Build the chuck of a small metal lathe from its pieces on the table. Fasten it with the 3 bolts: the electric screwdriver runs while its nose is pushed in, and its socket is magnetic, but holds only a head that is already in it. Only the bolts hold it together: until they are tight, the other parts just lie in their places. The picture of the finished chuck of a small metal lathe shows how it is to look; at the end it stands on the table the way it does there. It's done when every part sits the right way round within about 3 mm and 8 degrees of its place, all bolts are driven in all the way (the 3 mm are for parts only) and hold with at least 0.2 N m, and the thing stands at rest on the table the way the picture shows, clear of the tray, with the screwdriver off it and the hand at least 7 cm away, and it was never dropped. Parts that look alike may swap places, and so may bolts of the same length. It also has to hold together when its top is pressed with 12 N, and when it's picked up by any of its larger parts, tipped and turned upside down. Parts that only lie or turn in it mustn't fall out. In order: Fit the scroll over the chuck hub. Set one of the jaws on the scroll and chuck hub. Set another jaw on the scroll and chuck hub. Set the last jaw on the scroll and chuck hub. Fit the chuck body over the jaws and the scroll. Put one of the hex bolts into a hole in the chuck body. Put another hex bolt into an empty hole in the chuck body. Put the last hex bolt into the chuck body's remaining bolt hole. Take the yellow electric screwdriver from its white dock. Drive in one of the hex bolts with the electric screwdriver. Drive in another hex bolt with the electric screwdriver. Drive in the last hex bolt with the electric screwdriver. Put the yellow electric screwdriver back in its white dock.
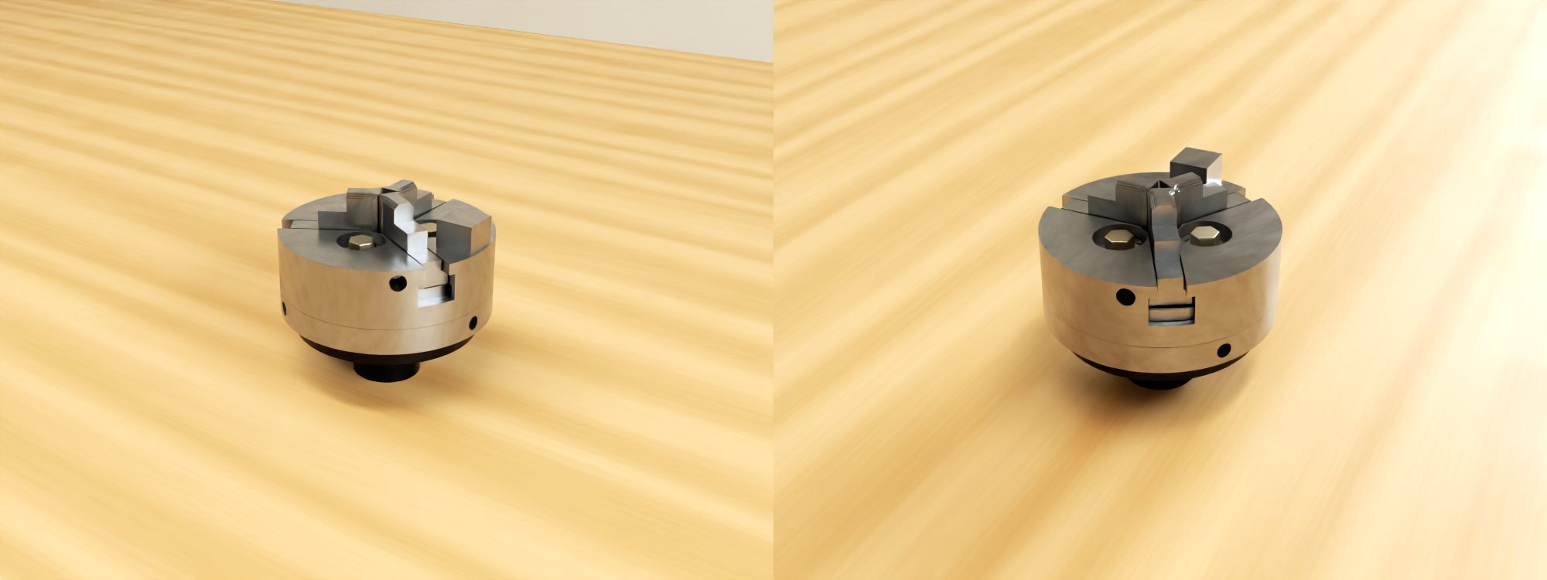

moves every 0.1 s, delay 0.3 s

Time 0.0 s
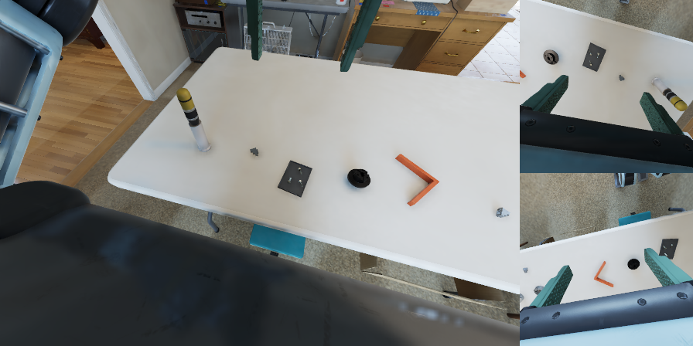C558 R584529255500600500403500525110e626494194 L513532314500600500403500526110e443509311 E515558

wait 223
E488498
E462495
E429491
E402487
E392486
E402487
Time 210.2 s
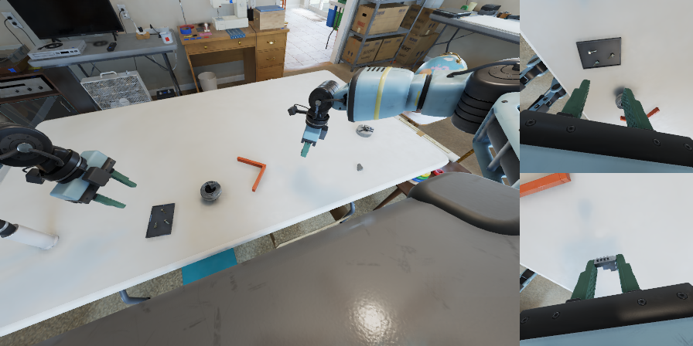C553 R539620363491600496546507589030e599539318 L410606308525596509513487598050e369531234 E480553

R467494488489533507500 L520496508506511495500
R467494488489533507500e492499503 L527494512508515493487
R467495487487532506500 L535493515511519491500
R467495487486532505500 L542491518515522490494
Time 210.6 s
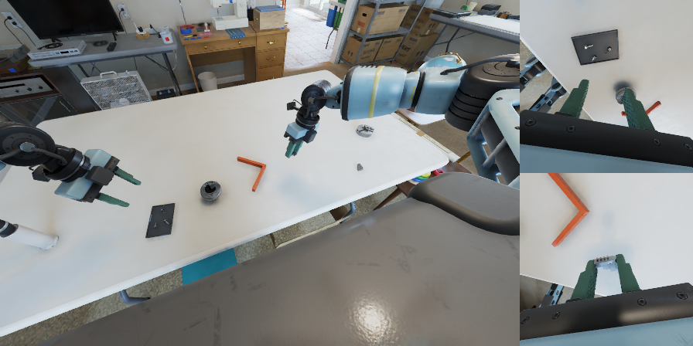C553 R524617357477597490581525554030e596540319 L415604310530595512522481596045e370532235 E480553

R468496486484532504500 L546492520518523489500
R468494486484531505500 L547490523520523489495
R468494486483531504500e490499504 L547490523522523490500
R467495486481530504500 L547489523523522490496
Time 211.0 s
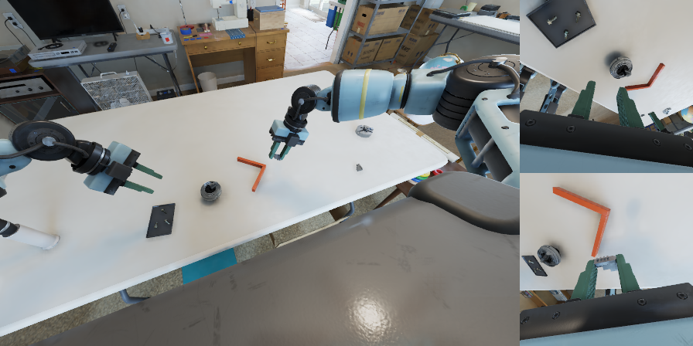C553 R510616352464592485593537503030e592540321 L432602318548586518546458578034e372538241 E480553

R467494487480529503500 L545491521522519491500
R467494487479528503500 L542495519520515493500
R467493487479528503500 L537502516515511495500e515516517
R467493487478527502500 L531509513509506497500
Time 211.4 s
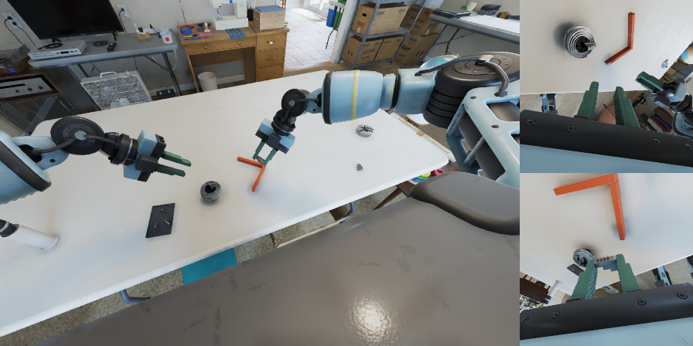C553 R495613345451585480580536452030e587540323 L453597328567570525558430542025e377548248 E480553

R469493489478525501500 L525513510505503498500
R473495490480521501500 L519514507
R481496492484516501500 L514511505
R488497495490510501500 L510507502
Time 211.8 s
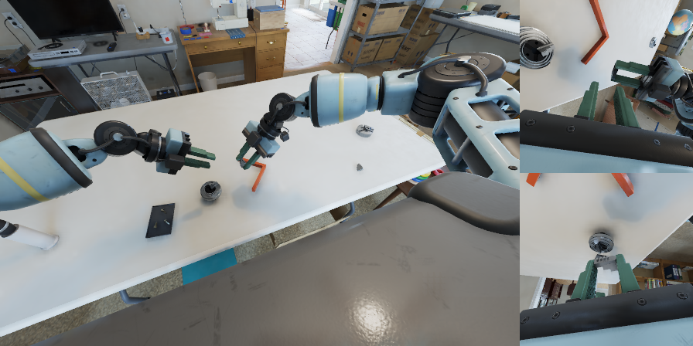C553 R481610340439576476552515416030e581541324 L467600334573562527558422523025e383554256 E480553

R494498497495505501500 L505503501
R498499499
hold
L500500500
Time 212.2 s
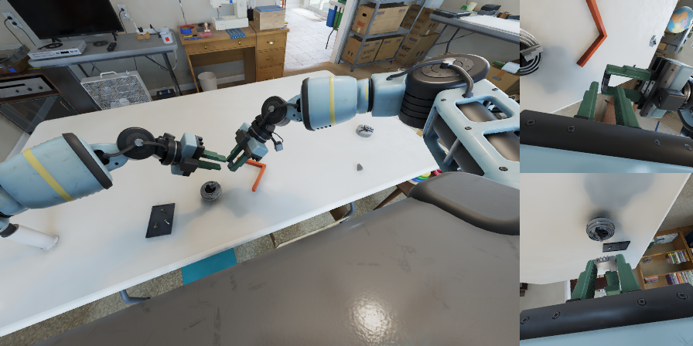C553 R475609337434571474537500407030e578542325 L471603335573562528557421523025e386556258 E480553

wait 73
L501501501500500501500
L503503502
L506505503500500501500
L508508503499500502500
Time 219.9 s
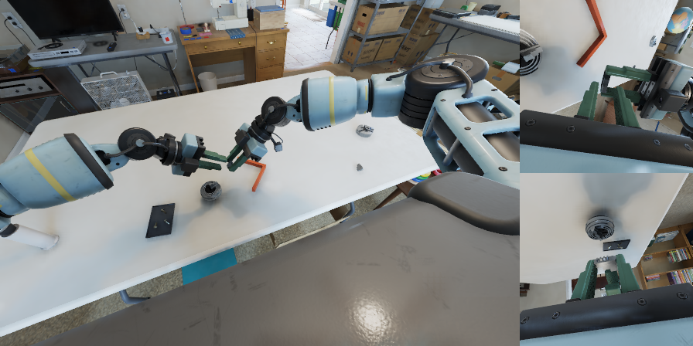C553 R475608337434571474537500407030e578542325 L471604335573562528558422523025e387556259 E480553

L508508503
L507507503
L504505502
hold
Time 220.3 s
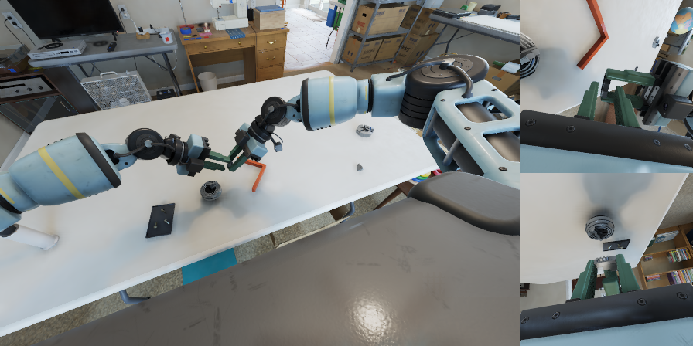C553 R475609337434571474537500407030e578542325 L475606337572564527559423523025e390556261 E480553

hold
L500500500500500500475
hold
hold
hold
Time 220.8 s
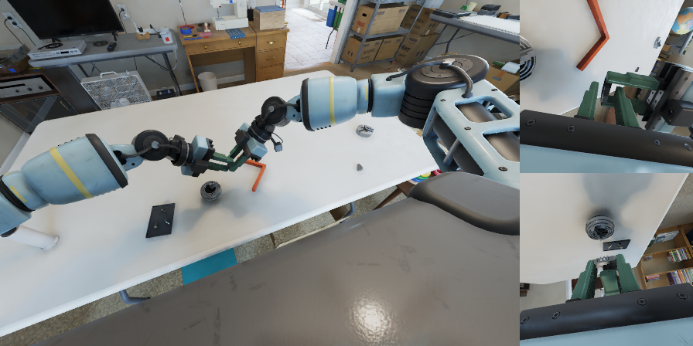C553 R475608337434571474537501407030e578542325 L476608337572564527560423524025e391557262 E480553

hold
hold
hold
hold
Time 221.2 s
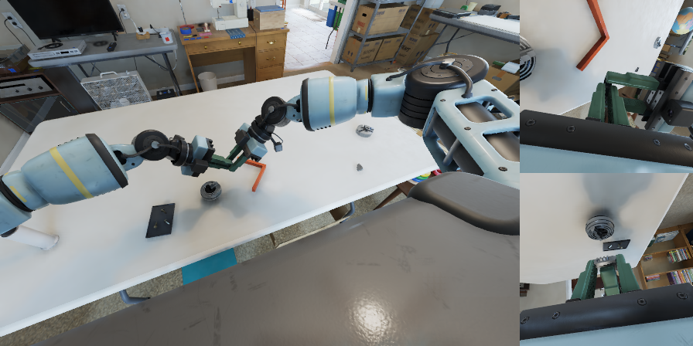C553 R475609337434571474537500407030e578542325 L476608337572564527559423523006e391557262 E480553

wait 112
R500500500500500500514
hold
R501499501500500500519
R505495502
R511490503
R518485505502498500500
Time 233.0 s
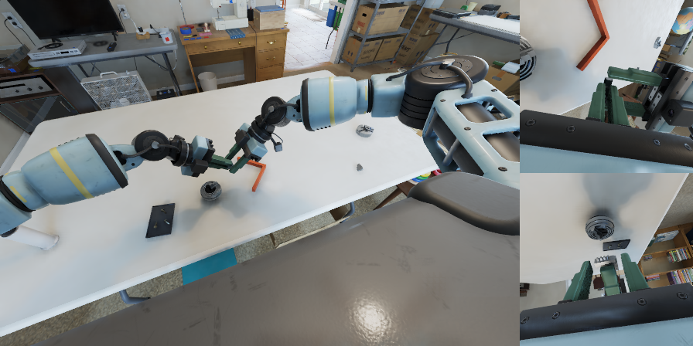C553 R475608337434571474537500407050e578542325 L476608337572564527560423524006e391557262 E480553

R526486507505494500500 L500500499502502501500
R535491508512488500500 L499501499504504503500
R541499508518482500500e526493491 L498501499506507505500
R545504509522477500500 L496501498509511508500
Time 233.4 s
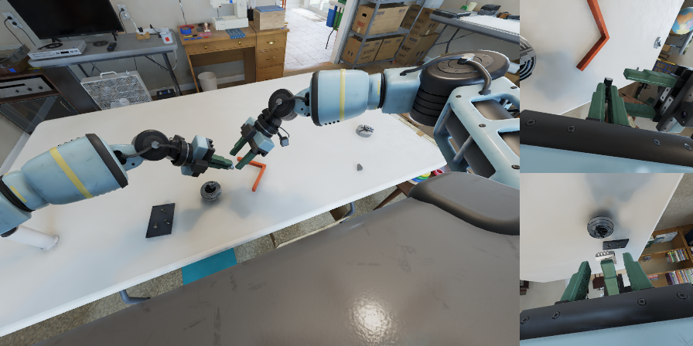C553 R483603340435571474541504409050e585539323 L476608337572564527560423522006e391557262 E480553

R548507510523474499500 L495502498513514511500
R550509510523472499500 L495504498516518514500
R549508510522471499500 L494504498517522516500
R549508510521470498500 L493504497517525517500
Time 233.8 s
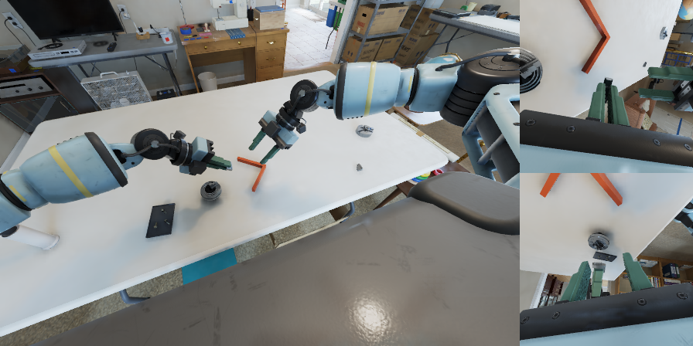C553 R502604344443579478567529432050e597538319 L474609337568569526571429502006e391556262 E480553

R547508510520470498500 L493505497517526516500
R547508511520469498500 L493505496517526516500
R548509511519468497500 L493504496516527516500
R549510510517468496500e516500488 L493504496515528516500
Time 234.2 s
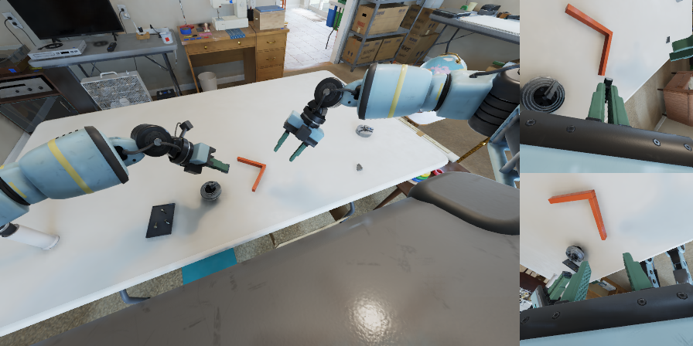C553 R524608348454587482588543480050e608540313 L471611335559578522578453458006e392554264 E480553

R548510510516468496500 L493505496513529515500
R548508511515467496500 L493504496512529515500
R549508511514466496500 L493503497512530515500e505491506
R550509511514466496500e513502488 L493503496511531514500
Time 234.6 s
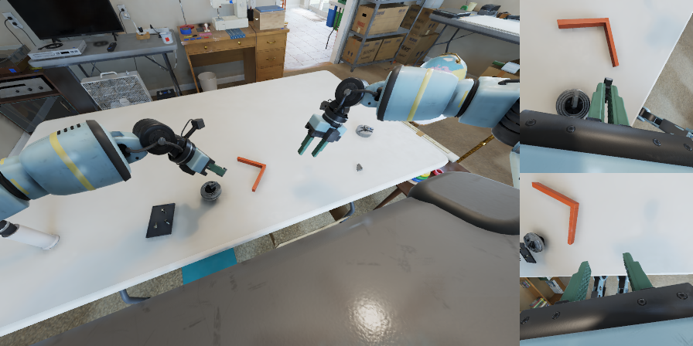C553 R545612353466593486587537534050e616541307 L468613334548586518559484421006e393552265 E480553

R550510511512466495500 L493504496510531513500
R549508511511466494500 L493503497509531513500
R549511509510465494500 L493507495507532513500
R549508511509464494500 L493503496507533513500
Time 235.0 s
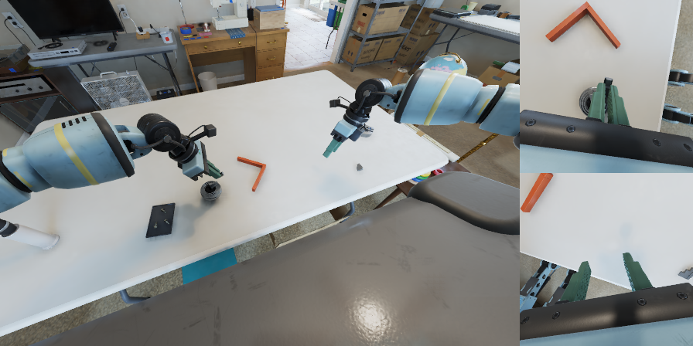C553 R566616359478597491559521578050e621543302 L465614333536592514517508402006e395548267 E480553

R549508511508465493500 L492503496506533513500
R546507511507466493500 L493503496505533512500
R541510509505469493500 L493502496503534511500
R531514507503477494500 L493503496502534511500
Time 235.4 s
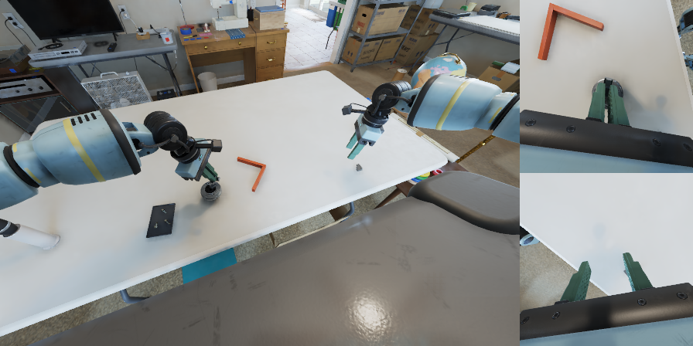C553 R588620363490599496512505599050e625544298 L462617330523597509466517407006e398547269 E480553

R520519505502485496500 L492503496501534510500
R509523503501492498500 L492503496500534510500
R503522501e495502506 L493504498500531509500
R500516500 L495508499499526507500
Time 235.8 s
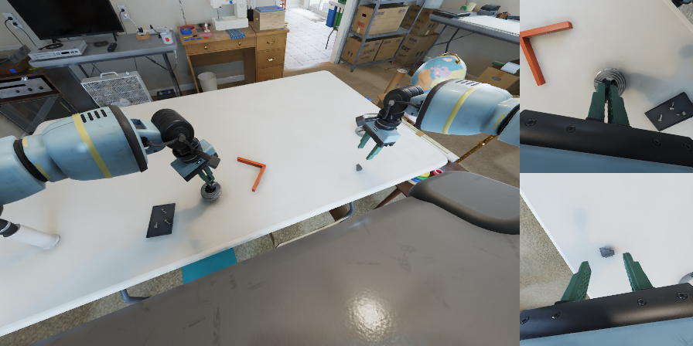C553 R602626366499600499476500597050e626546297 L458618329511599504423511437006e401546271 E480553

R499508500 L496513498499519505500
R500503500 L498519498499510503500
L499521499e504508503
R500500500 L500516500
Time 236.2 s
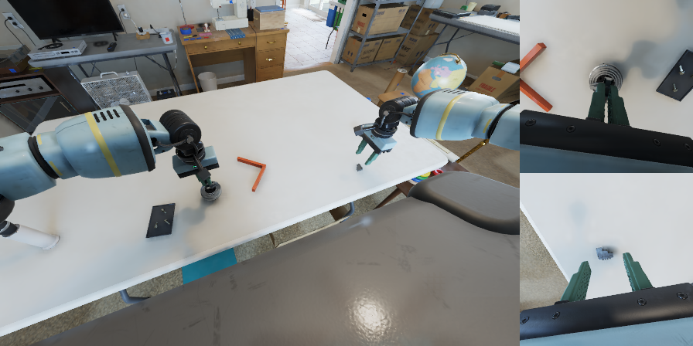C553 R603633366500600500474500597050e624547299 L456621328501600501404501472006e404546273 E480553

L500509500
L500503500
hold
hold
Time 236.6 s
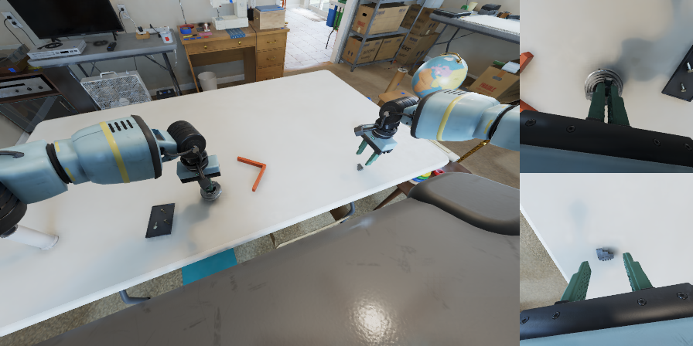C553 R603632366500600500474500597050e625547298 L456627327500600500403500475006e406548273 E480553

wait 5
L500500500500501500500
hold
hold
hold
hold
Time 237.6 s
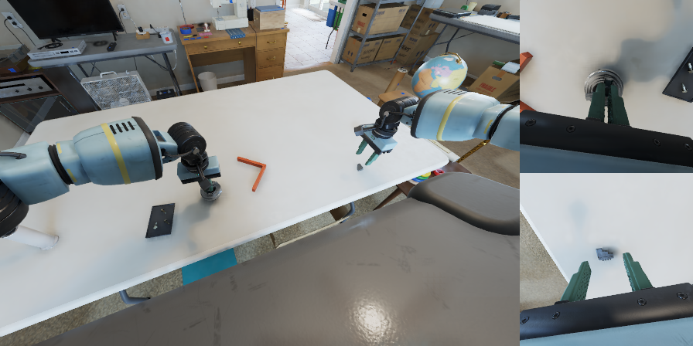C553 R603632366500600500474500597050e625547298 L456628327500600500403500475006e406548273 E480553

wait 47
L500501500
L500502500
L501504501
L501506502
L500506501
L500505501
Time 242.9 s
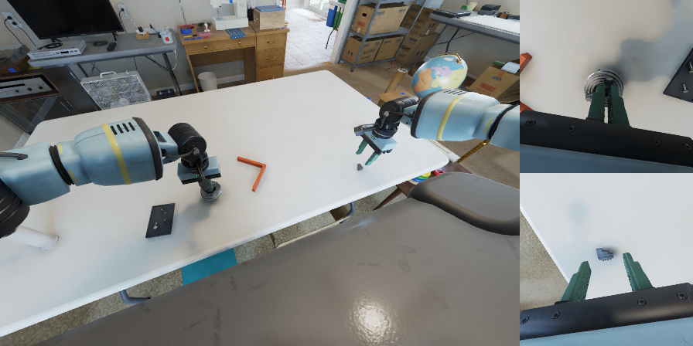C553 R603632366500600500474500597050e625547298 L456629327500600500403500475006e406549274 E480553

L500504501
L500503500
hold
hold
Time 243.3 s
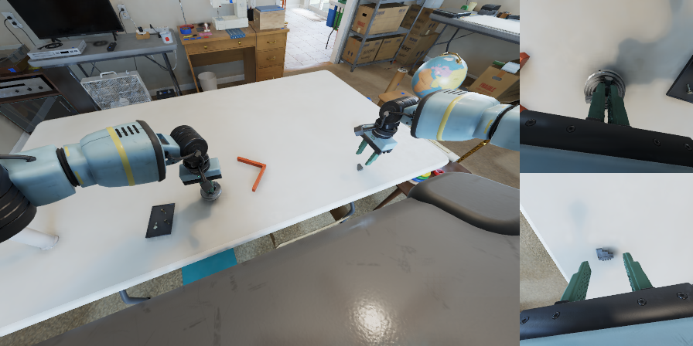C553 R603632366500600500474500597050e625547298 L456631328500600500403500475006e407550274 E480553

L499500501
hold
L500501501
hold
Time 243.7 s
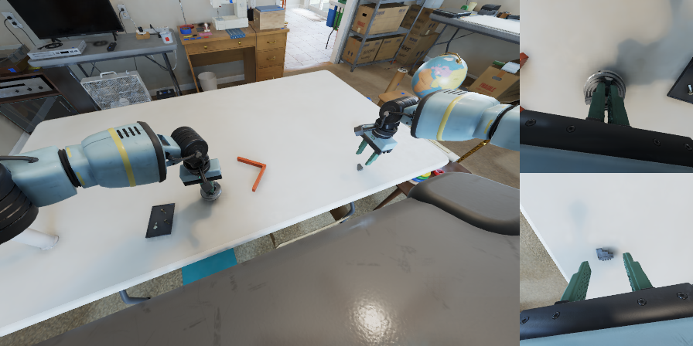C553 R603632366500600500474500597050e625547298 L456631328500600500403500475006e407551274 E480553

hold
L500500501
hold
hold
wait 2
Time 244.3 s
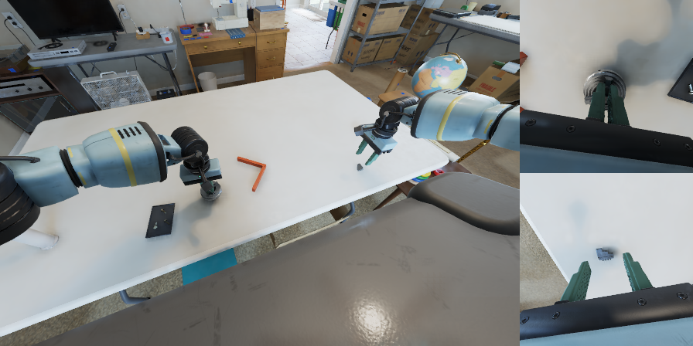C553 R603632366500600500474500597050e625547298 L456632328500600500403500475006e407551274 E480553

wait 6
L499501500
L500501500
hold
L500501500
L500502500
hold
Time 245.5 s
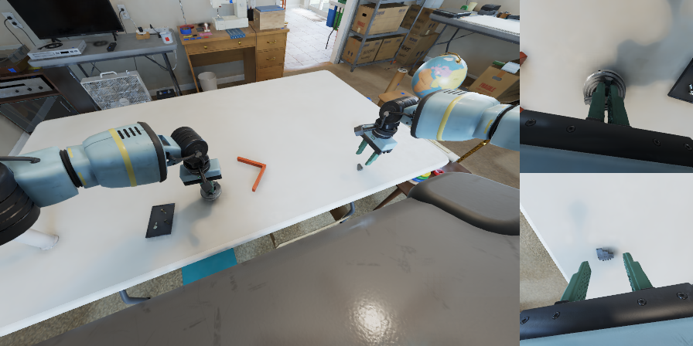C553 R603632366500600500474500597050e625547298 L456632328500600500403500475006e407551274 E480553

L500500500
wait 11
L500500500500500500514
L500500500500500500503
L500500500500500500509
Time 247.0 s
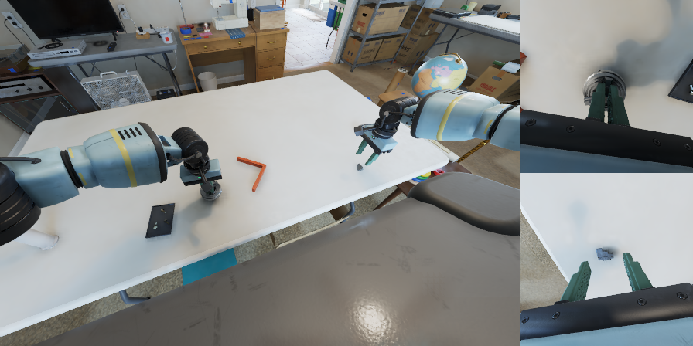C553 R603632366500600500474500597050e625547298 L456632328500600500403500475006e407551274 E480553

L500498500
L500495500500500500506
L500488500
L500483500
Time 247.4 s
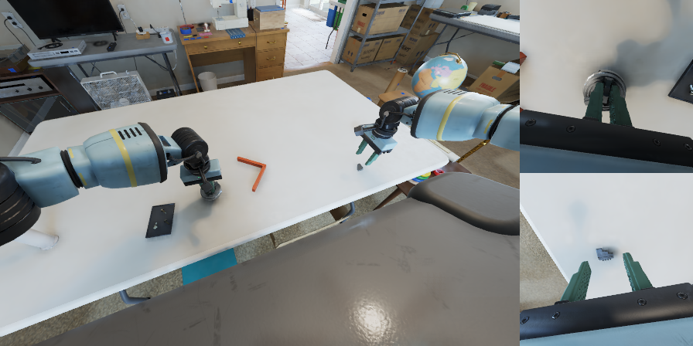C553 R603632366500600500474500597050e625547298 L456632328500600500403500475015e407551274 E480553

L500485500
L500490500
L500495500
hold
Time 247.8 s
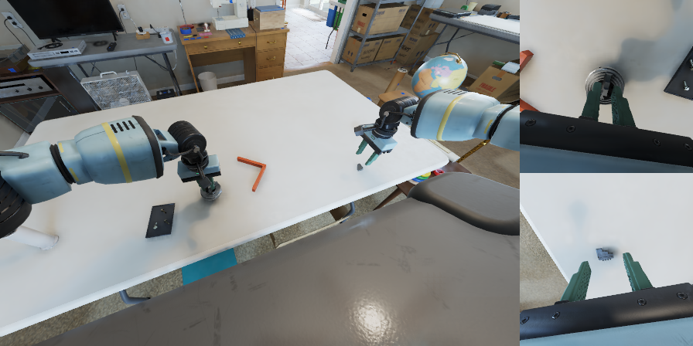C553 R603632366500600500474500597050e625547298 L456626328500600500403500475017e406548274 E480553

L500500500
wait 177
R500501500500500500503
R501504500
R502508499500501500493
R503513499500502500500
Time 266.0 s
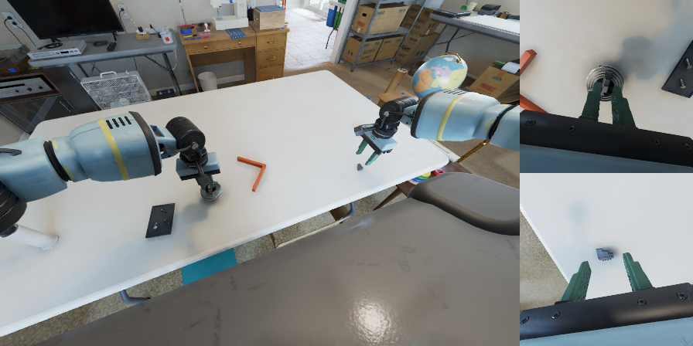C553 R603632366500600500474500597050e625547298 L456625328500600500403500475017e406547273 E480553

R504516499500502500494
R504518499500502500500
R503518500500502500500
R501516501
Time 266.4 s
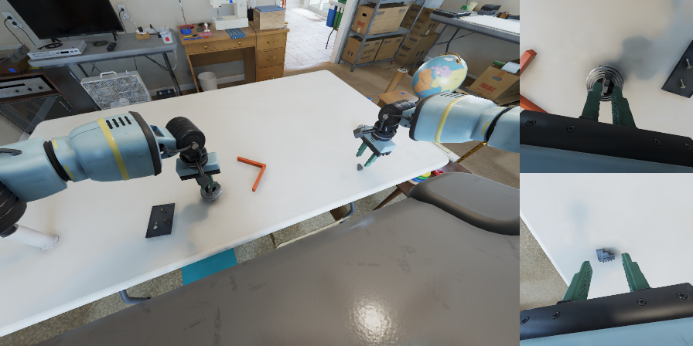C553 R604636365500600500476500597045e624548299 L456625328500600500403500475017e406547274 E480553

R500512500
R500509500
R500505500
hold
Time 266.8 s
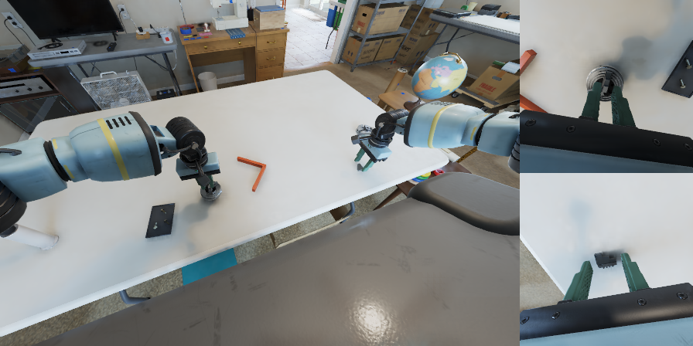C553 R605644365500600499478500598045e622551301 L456625328500600500403500475017e406547273 E480553

hold
hold
hold
hold
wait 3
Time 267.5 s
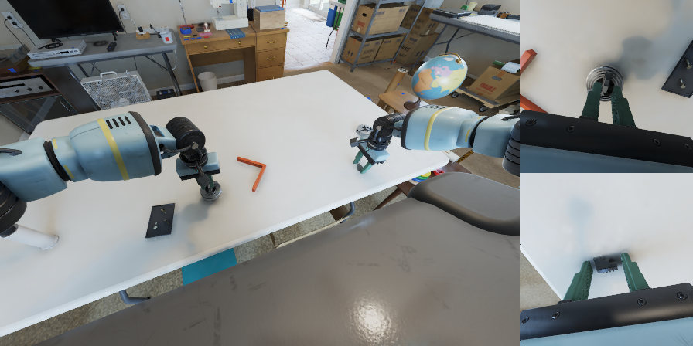C553 R605646365500600500478500598045e622551301 L456625328500600500403500475017e406547273 E480553

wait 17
R500500500500500500460
R500500500500500500460
R500500500500500500462
hold
hold
hold
hold
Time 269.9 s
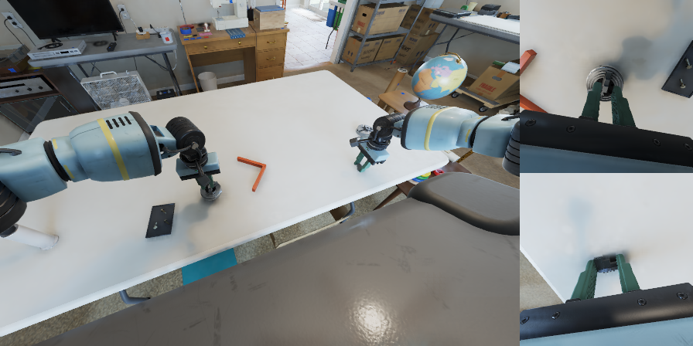C553 R605646365500600500478500598030e622551301 L456625328500600500403500475017e406547273 E480553

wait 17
R500497500 L500500500501497499500
R500493500 L500499499501493498500
R500484500 L501497499501487497500
R500475501 L503494499501479494504
R499468500 L503492498501472492500
R497464499 L503490498500467490500
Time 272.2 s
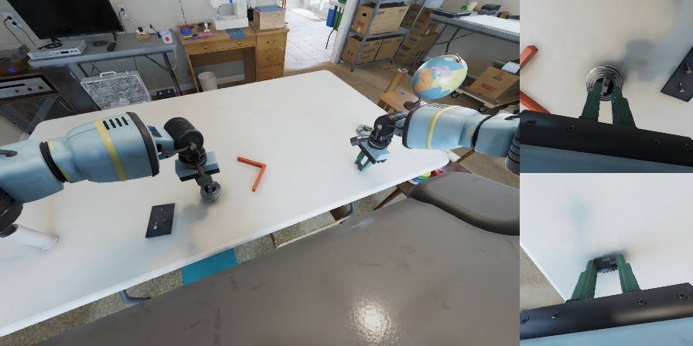C553 R605642365500600500478500598030e623550300 L456624328503600502406503465017e404547273 E480553

R491466497499500502500 L504489498499465489500
R484472495498499503500 L504489498498465488500
R475478493498499504500 L504489498497465488500e486498490
R465483490498499506500 L503489498495465488503
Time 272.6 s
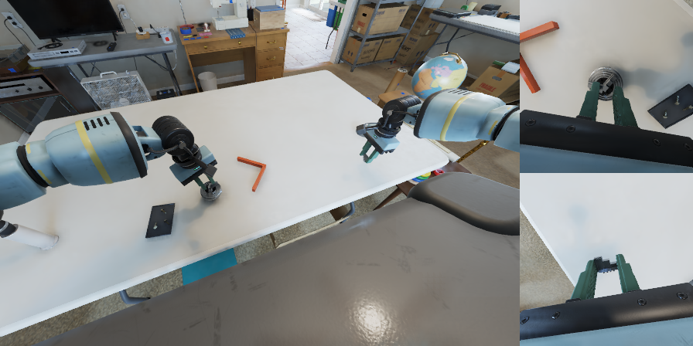C553 R603627365499600500478500598030e627546296 L458620327515599506434514426021e398547269 E480553

R457489488497498507500 L503489498494466487500
R452495486497498508500e495497507 L503490497493466486496
R449496485497498509500 L503489498492467486500e487500490
R449495485497499509500 L503489499491467486500
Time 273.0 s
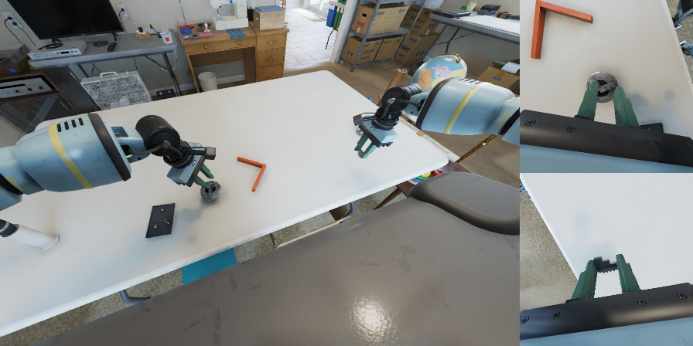C553 R589620361491600496476501597030e627545296 L459615326528595511484516403024e392548265 E480553

R449494485497499509500 L504487499490467485500
R450495484496498509500 L504491497488468484500
R449493484497498509500 L503489498487469484500
R450494484497498509500 L503489498486470484505
